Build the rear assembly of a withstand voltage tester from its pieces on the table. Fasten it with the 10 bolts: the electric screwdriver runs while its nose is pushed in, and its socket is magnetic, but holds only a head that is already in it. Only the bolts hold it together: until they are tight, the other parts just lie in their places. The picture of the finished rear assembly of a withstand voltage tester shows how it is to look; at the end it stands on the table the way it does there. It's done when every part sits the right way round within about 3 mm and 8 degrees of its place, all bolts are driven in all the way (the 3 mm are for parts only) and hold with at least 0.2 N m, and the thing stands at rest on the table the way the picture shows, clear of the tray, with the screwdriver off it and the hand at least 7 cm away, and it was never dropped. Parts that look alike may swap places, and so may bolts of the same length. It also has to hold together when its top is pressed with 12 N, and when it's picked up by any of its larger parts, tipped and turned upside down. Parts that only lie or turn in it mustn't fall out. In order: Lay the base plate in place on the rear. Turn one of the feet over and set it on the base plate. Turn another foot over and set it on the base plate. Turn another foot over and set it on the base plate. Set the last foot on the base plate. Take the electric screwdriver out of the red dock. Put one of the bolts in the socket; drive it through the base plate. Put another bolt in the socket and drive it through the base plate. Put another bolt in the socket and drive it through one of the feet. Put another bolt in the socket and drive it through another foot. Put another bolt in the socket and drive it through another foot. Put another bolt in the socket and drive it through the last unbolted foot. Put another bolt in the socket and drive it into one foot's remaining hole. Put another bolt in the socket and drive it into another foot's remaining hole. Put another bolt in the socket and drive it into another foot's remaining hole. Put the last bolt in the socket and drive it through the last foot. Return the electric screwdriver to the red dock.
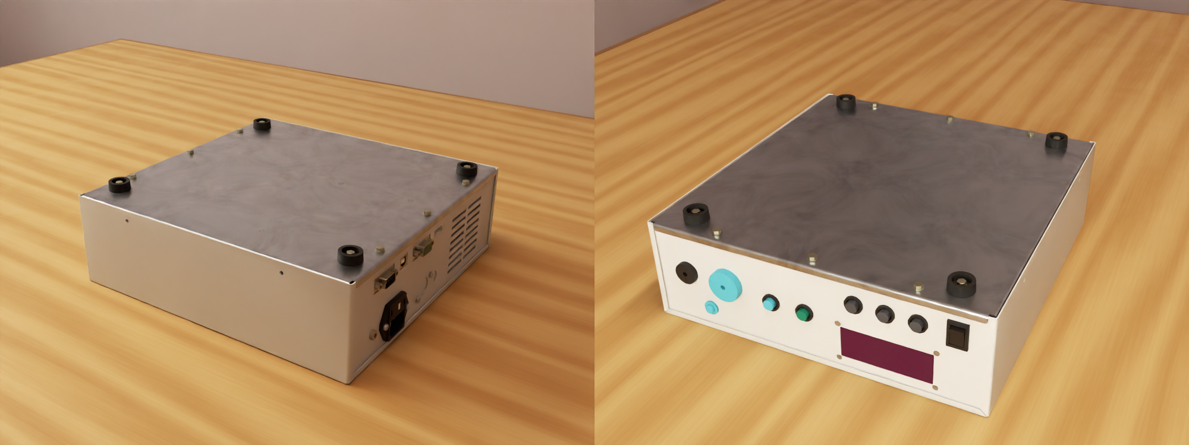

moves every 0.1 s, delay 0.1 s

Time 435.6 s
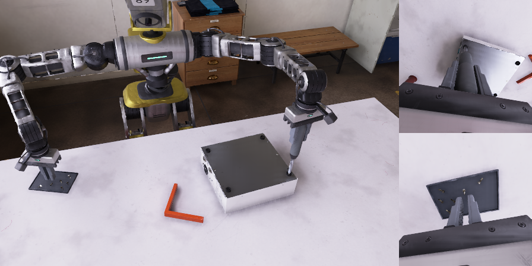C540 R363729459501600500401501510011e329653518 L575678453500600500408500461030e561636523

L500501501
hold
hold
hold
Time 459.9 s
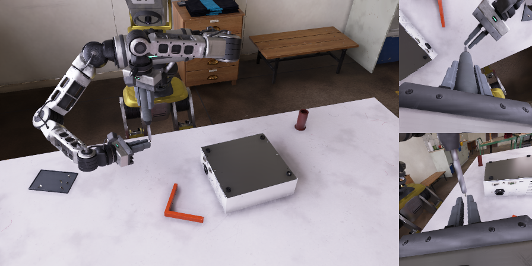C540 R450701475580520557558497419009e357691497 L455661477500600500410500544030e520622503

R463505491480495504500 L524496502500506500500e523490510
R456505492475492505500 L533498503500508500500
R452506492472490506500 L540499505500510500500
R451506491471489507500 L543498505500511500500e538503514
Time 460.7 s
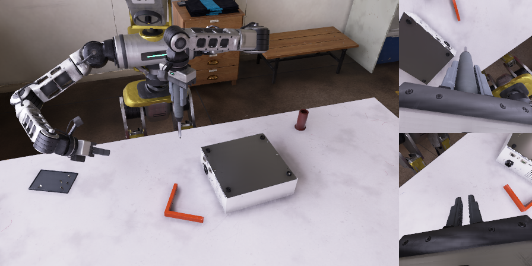C540 R411706466557571541581459459013e339672504 L485660480499600499426500567030e549622516

R453509490476480512500 L543513506501511499500e532513521
R456515490479480512500 L536515504500510500500
R459522492481479513500 L526514502500508500500
R462529492482478514500 L517510500500505500500
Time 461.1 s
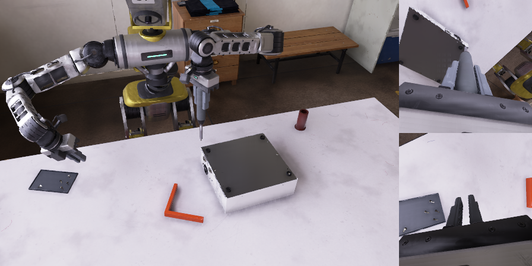C540 R391712461532591525594467500013e334665509 L502666483499600500437500578030e560628524

R465532492483478514500 L510506500500503500500
R469531493484480513500 L505503500
R473527494487483512500
R482519496491488509500
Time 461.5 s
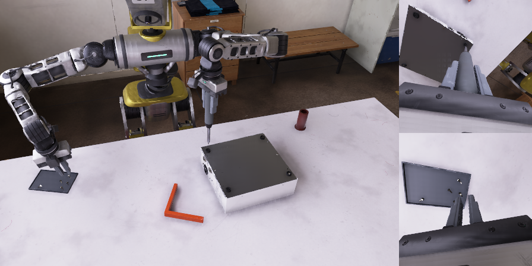C540 R376725458508599507593490536013e332661513 L506669483499600500441500580030e562630526

R490511497494493505500
hold
hold
hold
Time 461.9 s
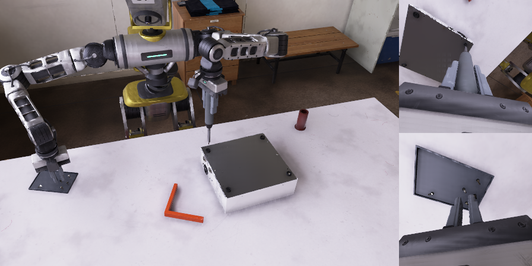C540 R372729457501600500590499544013e331660514 L506669483499600500440500580030e562630526

hold
R500500500
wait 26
R499502502 L499502500
R498505505500501500500 L499507499
R497508507500502500500 L498512499
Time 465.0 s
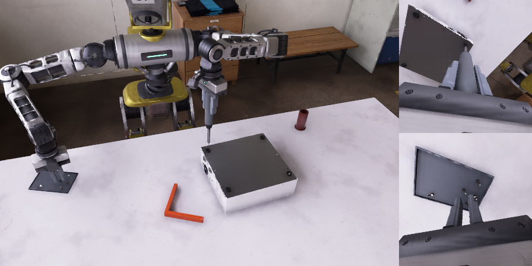C540 R372730458501600500590499544013e331659515 L506671482499600500440500580030e562631525

R496510507500503500500 L498514499
R497510505 L499512499
R499508502 L500508499
R500506500 L500505500
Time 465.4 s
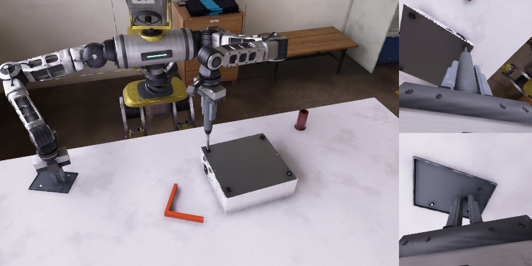C540 R371734460501600500591499541013e330658516 L506676482499600500440500580030e563633525

L500503500
R500501501 L500502500
R500501501500500501487
hold
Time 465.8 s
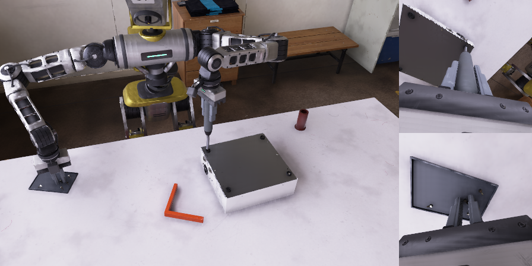C540 R371735460500600500591500541006e330659516 L506676482499600500440500580030e563634525

R500500500
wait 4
R500497500
R499494500
R496495500
